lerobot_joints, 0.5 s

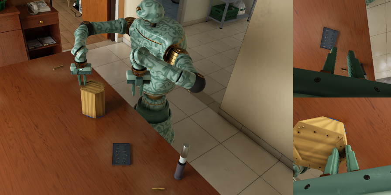R joints 105 12 -92 75 -120 110 -34, 550 -33 218, 0 1 -100, 88 -48 0, 16. L joints 116 66 -80 111 -130 142 -126, 429 332 342, 0 0 -100, -87 49 0, 24. Torso joints 279. Base. Camera 1064 1143 1133, -51 -59 -62, -80 60 9
{"right_j1.pos": 104.6, "right_j2.pos": 11.9, "right_j3.pos": -91.8, "right_j4.pos": 74.6, "right_j5.pos": -120.5, "right_j6.pos": 109.5, "right_j7.pos": -33.9, "right_grip.pos": 14, "left_j1.pos": 115.7, "left_j2.pos": 65.7, "left_j3.pos": -80.3, "left_j4.pos": 110.8, "left_j5.pos": -129.8, "left_j6.pos": 141.6, "left_j7.pos": -126.1, "left_grip.pos": 22, "t1.pos": 279.2, "forward.pos": 0.0, "left.pos": 0.0, "turn_left.pos": 0.0}

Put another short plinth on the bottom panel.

{"right_j1.pos": 103.7, "right_j2.pos": 12.1, "right_j3.pos": -92.3, "right_j4.pos": 75.6, "right_j5.pos": -121.0, "right_j6.pos": 108.9, "right_j7.pos": -32.9, "right_grip.pos": 8, "left_j1.pos": 115.8, "left_j2.pos": 65.6, "left_j3.pos": -80.4, "left_j4.pos": 110.8, "left_j5.pos": -129.8, "left_j6.pos": 141.7, "left_j7.pos": -126.1, "left_grip.pos": 22, "t1.pos": 279.2, "forward.pos": 0.0, "left.pos": 0.2, "turn_left.pos": 0.0}
